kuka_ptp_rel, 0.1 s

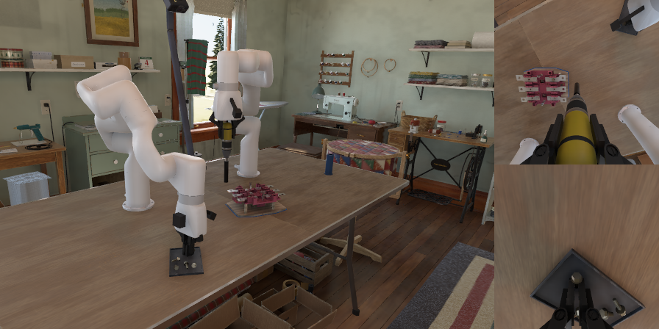R joints 117 -30 -127 128 -46 40 -72, 513 -421 789, 1 -8 -100, 100 10 0, 5. L joints 46 21 13 73 -5 88 36, 380 -140 1098, -1 1 -100, -38 -93 -1, 35. Camera 1310 -1024 1345, -66 70 -28, 72 69 3

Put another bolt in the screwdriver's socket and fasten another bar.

R: PTP_REL {A1 -0.86, A2 0.61, A3 0.82, A4 0.23, A5 0.70, A6 0.26, A7 -0.62}
R: GRIP(0.0)
L: GRIP(20.2)
